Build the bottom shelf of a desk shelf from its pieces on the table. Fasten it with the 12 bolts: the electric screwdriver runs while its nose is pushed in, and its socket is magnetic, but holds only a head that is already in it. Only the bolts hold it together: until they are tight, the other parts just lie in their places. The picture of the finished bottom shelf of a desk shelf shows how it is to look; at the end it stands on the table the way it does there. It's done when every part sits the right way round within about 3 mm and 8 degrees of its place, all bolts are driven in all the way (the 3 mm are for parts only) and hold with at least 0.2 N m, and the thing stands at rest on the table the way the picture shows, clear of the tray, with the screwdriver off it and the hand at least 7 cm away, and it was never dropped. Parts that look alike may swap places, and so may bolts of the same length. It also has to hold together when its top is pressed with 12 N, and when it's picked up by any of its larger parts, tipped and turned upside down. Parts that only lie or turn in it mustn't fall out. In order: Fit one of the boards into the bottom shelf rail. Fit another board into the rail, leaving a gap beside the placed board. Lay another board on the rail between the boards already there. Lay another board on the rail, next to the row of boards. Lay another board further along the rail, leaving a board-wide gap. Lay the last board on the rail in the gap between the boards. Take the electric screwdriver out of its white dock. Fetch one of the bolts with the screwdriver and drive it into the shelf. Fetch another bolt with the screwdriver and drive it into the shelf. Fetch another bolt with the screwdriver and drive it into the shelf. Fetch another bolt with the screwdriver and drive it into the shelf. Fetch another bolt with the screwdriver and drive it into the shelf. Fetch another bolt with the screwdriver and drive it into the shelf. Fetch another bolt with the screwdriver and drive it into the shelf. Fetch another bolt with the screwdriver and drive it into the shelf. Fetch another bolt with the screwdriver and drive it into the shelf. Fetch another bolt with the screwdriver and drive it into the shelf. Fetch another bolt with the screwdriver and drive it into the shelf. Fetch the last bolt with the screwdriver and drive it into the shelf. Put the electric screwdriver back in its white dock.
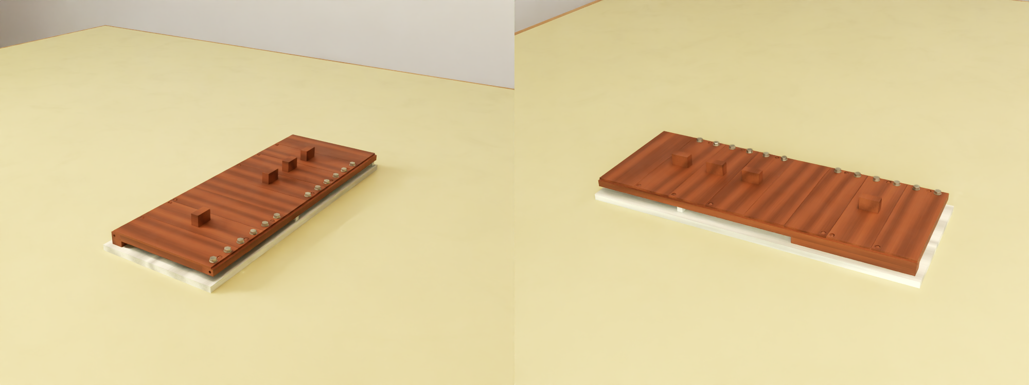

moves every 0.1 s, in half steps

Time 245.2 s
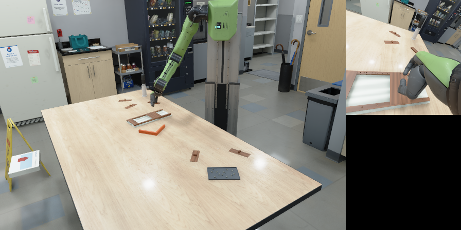C523 R456666691477597497481499598004t517533606i518561608m506543574r490540566e501591728

hold
hold
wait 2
B500500497
R499502506501502502500 B500500489
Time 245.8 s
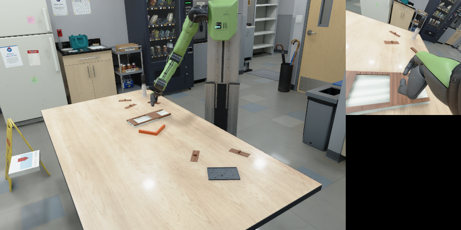C523 R456666691477597497481499598004t517533606i518561608m506543574r490540566e501591728

R498504520502504503500 B500500475
R497506535504506505500 B500500460
R498508547505508506500 B500500447
R500508548505510506500 B500500437
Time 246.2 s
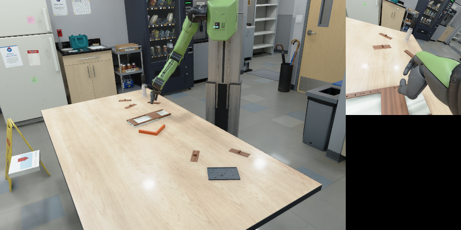C523 R453667711474597503496496600004t517533606i518561608m506543574r490540566e503591739

R503508543505508506500 B500500429
R506506534504506505500 B500500425
R506504524502504503500 B500500423
R504502515 B500500425
